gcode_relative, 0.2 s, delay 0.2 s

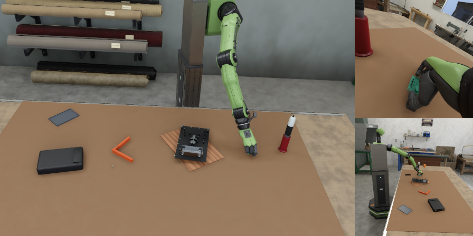R 59 -737 757, 18 0 -98, 2 -100 1, 30, tips 16 16 107, 16 79 108, 6 44 74, -10 40 66. Base. Camera -646 -1930 1953, 19 78 -60, 98 -20 4

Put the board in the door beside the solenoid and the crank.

G91 G1 X0.0 Y0.0 Z0.0 A0.0 B0.0 C0.0 S24.6
M100 (thumb) -0.3 5.6 -0.9
M100 (index) 0.1 -4.9 -1.7
M100 (middle) 0.0 0.0 -2.1
M100 (ring) 0.0 0.0 -1.5
